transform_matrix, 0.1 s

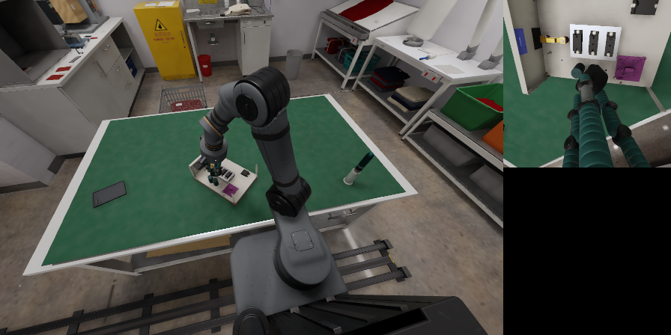R 497 221 146, 17 17 -97, 0 -99 -17, 27. Base. Camera 12 150 774, 58 -13 -80, -22 -98 0
matrix: 0.985 -0.005 0.171 0.497 -0.034 -0.986 0.166 0.221 0.168 -0.169 -0.971 0.146; gripper: 0.027
base: 0.000 0.000 0.000

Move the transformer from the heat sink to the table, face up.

matrix: 0.985 -0.004 0.171 0.497 -0.032 -0.986 0.163 0.223 0.168 -0.166 -0.972 0.146; gripper: 0.020
base: 0.000 0.023 0.000
